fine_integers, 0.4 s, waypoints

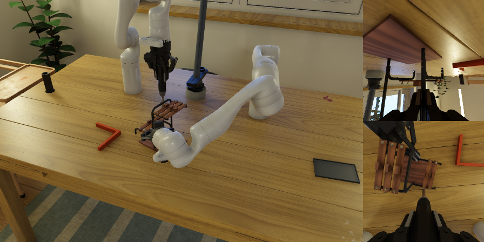R 336 -29 271, 0 0 -100, -9 -100 0, 30. L 472 -6 96, -69 -59 -42, 64 -77 0, 6. Camera 1344 449 814, -77 -30 -57, -36 93 -1
33618,-2915,27098,31375,-1485,62,3042,47207,-638,9628,22273,8084,-14265,619

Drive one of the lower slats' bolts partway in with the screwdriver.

34396,-3022,25906,31372,-1525,41,2048,47145,-539,8840,22347,8136,-14153,0
